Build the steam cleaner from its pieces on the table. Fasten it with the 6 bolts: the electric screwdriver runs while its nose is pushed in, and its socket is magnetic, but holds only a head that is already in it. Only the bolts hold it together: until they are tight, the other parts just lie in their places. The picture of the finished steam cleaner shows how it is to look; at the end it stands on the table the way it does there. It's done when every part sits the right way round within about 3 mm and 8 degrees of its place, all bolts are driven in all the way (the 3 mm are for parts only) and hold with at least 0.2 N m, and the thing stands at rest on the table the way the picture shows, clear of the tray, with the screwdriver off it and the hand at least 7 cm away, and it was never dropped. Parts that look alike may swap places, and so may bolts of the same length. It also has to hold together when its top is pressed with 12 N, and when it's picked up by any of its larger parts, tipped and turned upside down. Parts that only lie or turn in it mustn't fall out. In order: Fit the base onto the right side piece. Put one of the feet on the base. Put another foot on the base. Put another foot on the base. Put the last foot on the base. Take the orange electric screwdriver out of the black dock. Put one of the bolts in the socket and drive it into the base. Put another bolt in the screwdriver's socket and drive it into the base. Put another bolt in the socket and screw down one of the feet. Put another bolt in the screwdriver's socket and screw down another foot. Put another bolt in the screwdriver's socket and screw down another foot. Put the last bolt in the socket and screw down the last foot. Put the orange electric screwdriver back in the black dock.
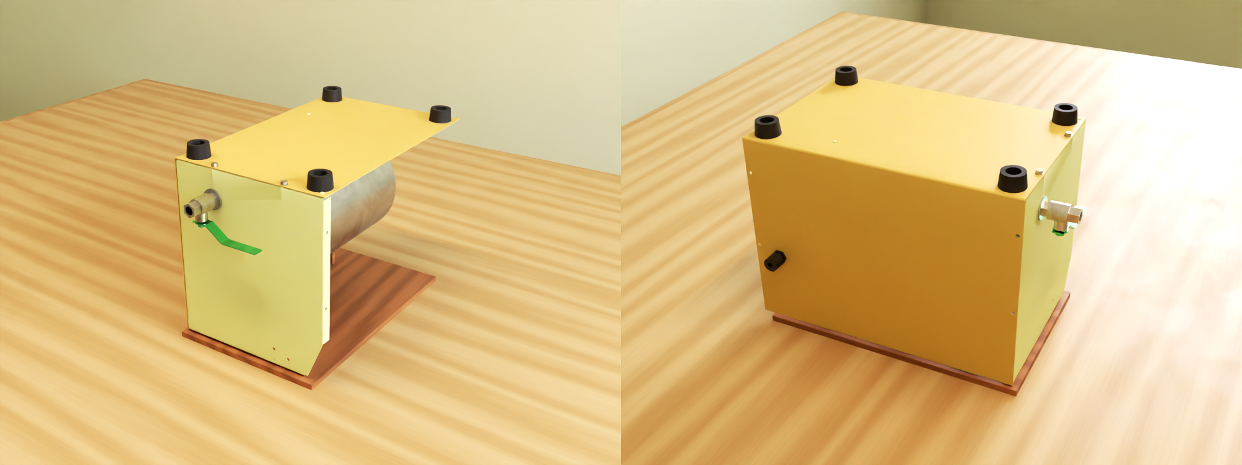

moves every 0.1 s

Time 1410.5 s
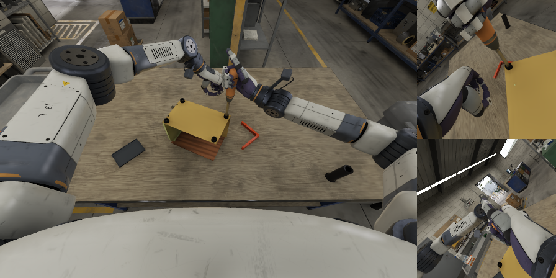C558 R505580360401489487489486598000t566595579i521534569m505529563r489527561l472540573e617583291 L504623384500600500400500499000t518459605i519448607m506456566r490458558l479459553e433556324 E500558

hold
hold
hold
hold
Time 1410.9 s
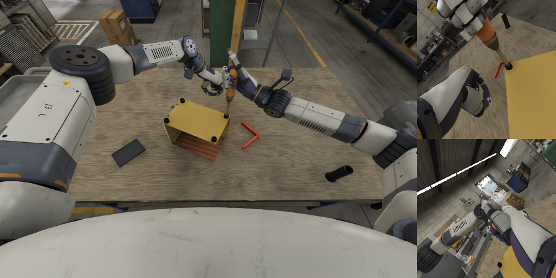C558 R505580360401489487489486598000t566595579i521534569m505529563r489527561l472540573e617583291 L504623384500600500400500499000t518459605i519448607m506456566r490458558l479459553e433556324 E500558

R500505501
hold
hold
R501504501
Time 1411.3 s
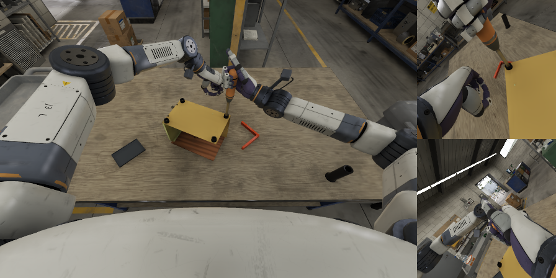C558 R505581360401490487489486598000t566595579i521534569m505529563r489527561l472540573e617584291 L504623384500600500400500499000t518459605i519448607m506456566r490458558l479459553e433556324 E500558

hold
hold
hold
R501505501i500501495r499503494
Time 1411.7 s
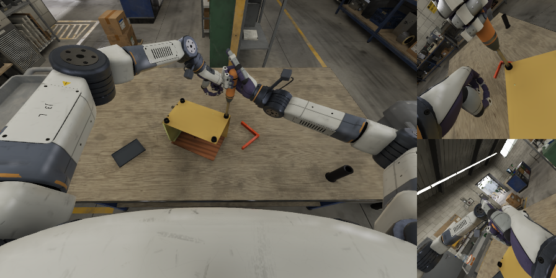C558 R505581360401490487488486598000t566595579i521534569m505529563r489527561l472540572e617583291 L504623384500600500400500499000t518459605i519448607m506456566r490458558l479459553e433556324 E500558

hold
hold
hold
hold
hold
